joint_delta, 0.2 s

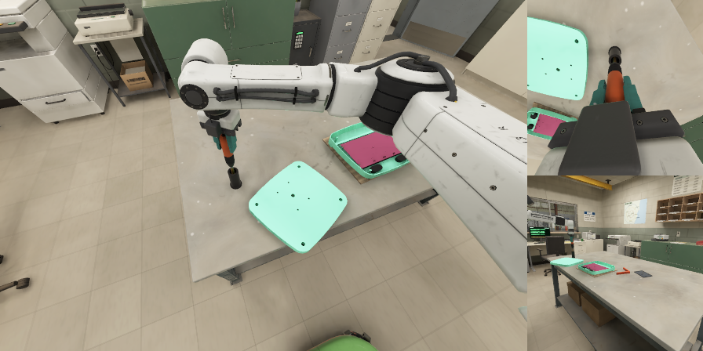R joints 25 81 -91 93 80 -90 -72, 899 148 987, 1 -1 -100, 64 77 0, 30. Torso joints 474. Base. Head -20 56. Camera 509 171 1382, 52 -19 -83, -34 -94 0

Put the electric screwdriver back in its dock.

R498479476490478524497470 T503 B500500500
